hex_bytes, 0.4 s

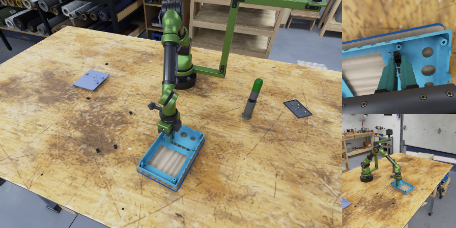R -15 682 528, 0 100 0, 49 -1 87, 12. Camera 1481, -1 72 70, 100 2 0

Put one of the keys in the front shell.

80180184D81C807800E8A
